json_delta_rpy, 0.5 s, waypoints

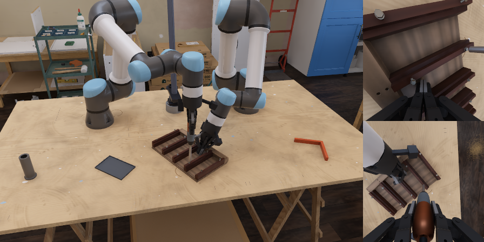R 526 -28 979, 0 1 -100, 99 -17 0, 30. L 443 40 793, 7 -39 -92, 15 -90 40, 0. Camera 1469 -268 1615, -83 18 -53, 20 98 1

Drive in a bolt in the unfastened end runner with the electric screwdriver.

{"right": {"position": {"x": 35.6, "y": 46.3, "z": 38.1}, "rotation": {"roll": 0.0, "pitch": 0.1, "yaw": 0.0}, "grip": 0.24}, "left": {"position": {"x": -1.0, "y": 0.7, "z": -5.9}, "rotation": {"roll": 0.2, "pitch": 0.3, "yaw": 0.0}}}
